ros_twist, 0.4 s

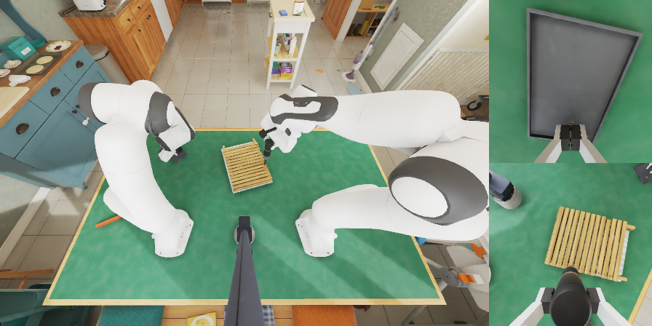R 381 -122 1023, -23 41 -88, 87 50 1, 36. L 484 430 789, 0 0 -100, 90 -44 0, 2. Head 0 60. Camera -93 0 1656, 50 0 -87, 0 -100 0

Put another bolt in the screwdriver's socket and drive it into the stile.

right_twist: {linear: {x: 0.001, y: 0.000, z: -0.003}, angular: {x: 0.00, y: 0.00, z: 0.00}}
right_gripper: {position: 0.026}
left_twist: {linear: {x: 0.004, y: -0.005, z: 0.005}, angular: {x: -0.03, y: 0.00, z: 0.09}}
left_gripper: {position: 0.000}
head: {pan: 0.00, tilt: 0.00}
